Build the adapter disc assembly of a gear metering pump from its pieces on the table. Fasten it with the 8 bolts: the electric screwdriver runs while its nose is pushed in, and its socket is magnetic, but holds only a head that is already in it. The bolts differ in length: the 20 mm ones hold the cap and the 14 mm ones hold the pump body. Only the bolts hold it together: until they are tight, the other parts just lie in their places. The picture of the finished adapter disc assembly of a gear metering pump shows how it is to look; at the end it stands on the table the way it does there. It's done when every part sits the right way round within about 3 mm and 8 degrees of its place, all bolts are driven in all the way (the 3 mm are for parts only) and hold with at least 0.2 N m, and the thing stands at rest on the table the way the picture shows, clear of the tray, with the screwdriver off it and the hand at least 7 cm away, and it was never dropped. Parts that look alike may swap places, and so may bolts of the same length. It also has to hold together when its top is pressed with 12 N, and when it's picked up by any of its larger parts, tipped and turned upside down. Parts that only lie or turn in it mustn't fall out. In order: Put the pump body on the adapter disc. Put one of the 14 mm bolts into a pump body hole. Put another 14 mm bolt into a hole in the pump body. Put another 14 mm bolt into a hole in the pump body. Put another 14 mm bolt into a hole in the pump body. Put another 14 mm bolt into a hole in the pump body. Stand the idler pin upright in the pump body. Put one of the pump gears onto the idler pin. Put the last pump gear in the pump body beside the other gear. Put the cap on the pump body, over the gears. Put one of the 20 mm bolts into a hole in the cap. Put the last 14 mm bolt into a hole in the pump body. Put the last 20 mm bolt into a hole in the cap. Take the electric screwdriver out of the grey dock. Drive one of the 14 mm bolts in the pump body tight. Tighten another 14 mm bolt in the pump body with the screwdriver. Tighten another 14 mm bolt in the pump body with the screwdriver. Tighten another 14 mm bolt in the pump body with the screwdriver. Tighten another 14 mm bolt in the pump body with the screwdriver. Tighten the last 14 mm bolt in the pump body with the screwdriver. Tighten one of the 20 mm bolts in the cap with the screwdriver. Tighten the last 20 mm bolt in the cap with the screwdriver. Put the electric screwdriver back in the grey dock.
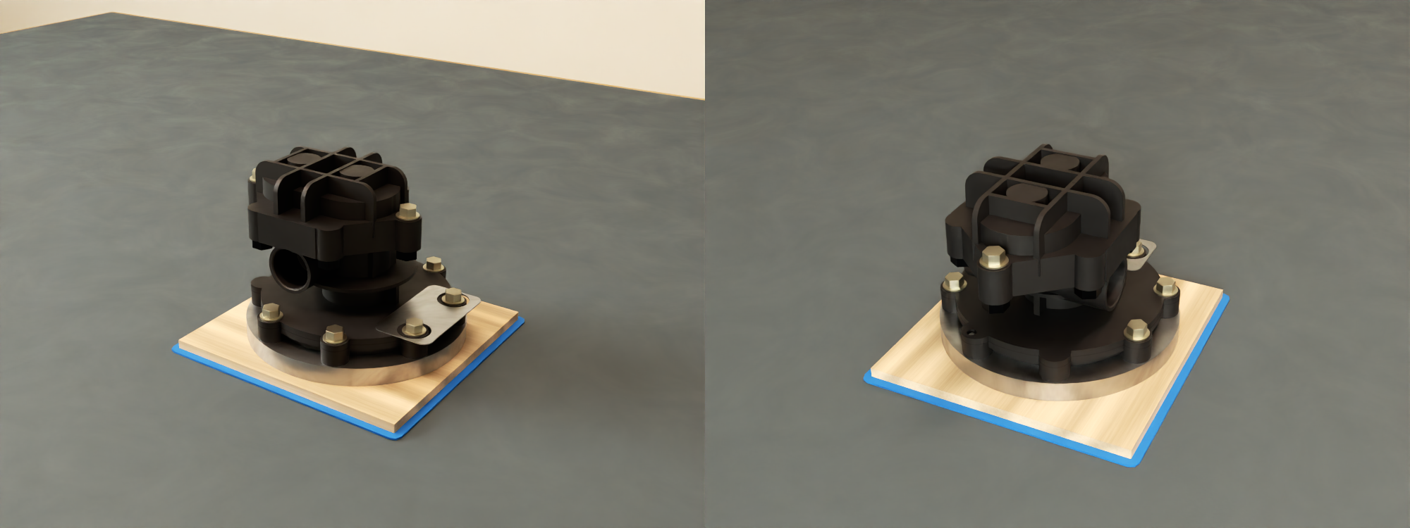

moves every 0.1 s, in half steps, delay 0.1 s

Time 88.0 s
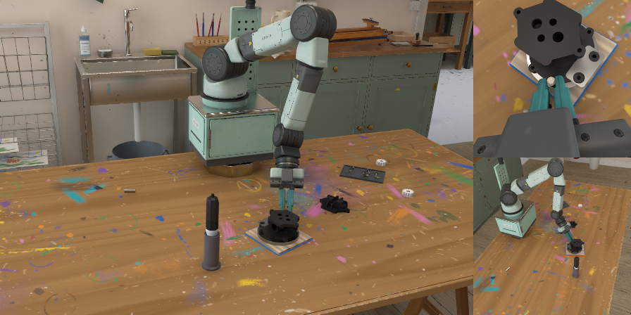C523 R539684582498579439400504508011e552557627

R500504500
R500504500
hold
R500502500
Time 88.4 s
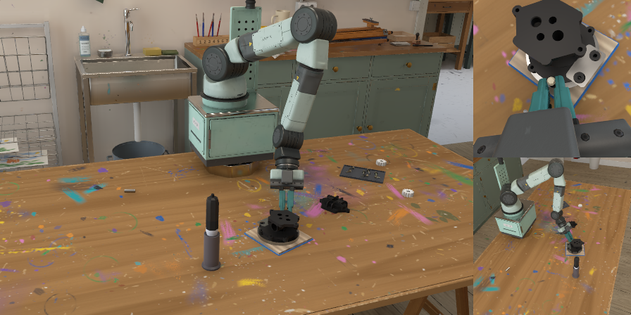C523 R539684582498579439400503508011e553558627

R500502500
hold
R500504500
R500504500
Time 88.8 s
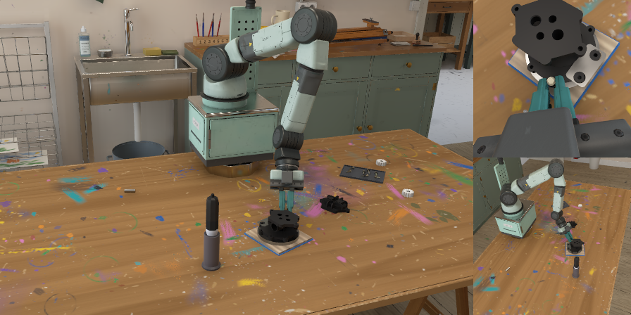C523 R539685582498579439400503508011e553558627

R500504500
R500504500
hold
hold
